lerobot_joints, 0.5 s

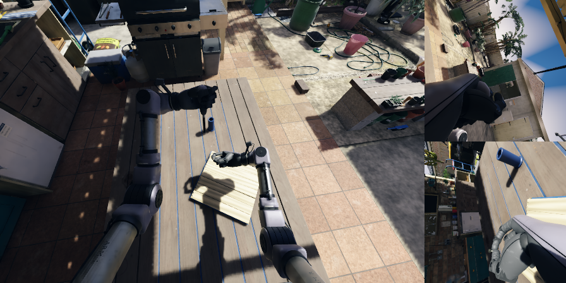R joints 20 -2 77 72 -88 51, 506 -2 944, -39 90 19, 61 41 -68, 0, tips 16 41 107, 21 52 109, 5 44 66, -12 42 59, -27 39 53. L joints 46 -2 75 93 -84 52, 601 -16 1251, -54 -78 31, -76 61 20, 0, tips 35 -62 104, 21 -37 69, 5 -36 69, -11 -32 63, -26 -32 57. Torso joints 588. Base. Head 0 60. Camera 227 -1 1605, 50 0 -87, 0 -100 0
{"right_j1.pos": 20.4, "right_j2.pos": -2.5, "right_j3.pos": 76.5, "right_j4.pos": 72.0, "right_j5.pos": -88.2, "right_j6.pos": 50.9, "right_grip.pos": 0, "right_thumb_x.pos": 15.6, "right_thumb_y.pos": 40.9, "right_thumb_z.pos": 107.4, "right_index_x.pos": 21.3, "right_index_y.pos": 52.0, "right_index_z.pos": 108.7, "right_middle_x.pos": 5.0, "right_middle_y.pos": 44.3, "right_middle_z.pos": 66.2, "right_ring_x.pos": -11.6, "right_ring_y.pos": 41.5, "right_ring_z.pos": 58.7, "right_little_x.pos": -27.5, "right_little_y.pos": 39.0, "right_little_z.pos": 53.2, "left_j1.pos": 46.2, "left_j2.pos": -2.4, "left_j3.pos": 75.2, "left_j4.pos": 93.4, "left_j5.pos": -84.2, "left_j6.pos": 51.5, "left_grip.pos": 0, "left_thumb_x.pos": 35.2, "left_thumb_y.pos": -62.5, "left_thumb_z.pos": 103.6, "left_index_x.pos": 21.0, "left_index_y.pos": -36.6, "left_index_z.pos": 69.4, "left_middle_x.pos": 5.0, "left_middle_y.pos": -35.6, "left_middle_z.pos": 68.7, "left_ring_x.pos": -10.6, "left_ring_y.pos": -31.8, "left_ring_z.pos": 63.4, "left_little_x.pos": -26.0, "left_little_y.pos": -32.4, "left_little_z.pos": 57.4, "t1.pos": 588.1, "forward.pos": 0.0, "left.pos": 0.0, "turn_left.pos": 0.0, "pan.pos": -0.1, "tilt.pos": 60.0}

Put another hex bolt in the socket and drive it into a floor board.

{"right_j1.pos": 20.6, "right_j2.pos": -2.4, "right_j3.pos": 76.4, "right_j4.pos": 72.0, "right_j5.pos": -88.2, "right_j6.pos": 50.8, "right_grip.pos": 0, "right_thumb_x.pos": 16.6, "right_thumb_y.pos": 43.1, "right_thumb_z.pos": 106.5, "right_index_x.pos": 21.4, "right_index_y.pos": 48.5, "right_index_z.pos": 106.9, "right_middle_x.pos": 5.0, "right_middle_y.pos": 44.2, "right_middle_z.pos": 65.6, "right_ring_x.pos": -11.8, "right_ring_y.pos": 41.9, "right_ring_z.pos": 58.0, "right_little_x.pos": -27.7, "right_little_y.pos": 38.9, "right_little_z.pos": 53.3, "left_j1.pos": 46.5, "left_j2.pos": -2.4, "left_j3.pos": 75.0, "left_j4.pos": 93.1, "left_j5.pos": -84.3, "left_j6.pos": 51.5, "left_grip.pos": 0, "left_thumb_x.pos": 34.4, "left_thumb_y.pos": -64.7, "left_thumb_z.pos": 102.1, "left_index_x.pos": 20.0, "left_index_y.pos": -43.6, "left_index_z.pos": 56.0, "left_middle_x.pos": 8.0, "left_middle_y.pos": -43.5, "left_middle_z.pos": 57.9, "left_ring_x.pos": -9.6, "left_ring_y.pos": -44.5, "left_ring_z.pos": 55.2, "left_little_x.pos": -25.9, "left_little_y.pos": -41.2, "left_little_z.pos": 48.7, "t1.pos": 588.2, "forward.pos": 22.4, "left.pos": -9.0, "turn_left.pos": -0.4, "pan.pos": -0.1, "tilt.pos": 60.0}
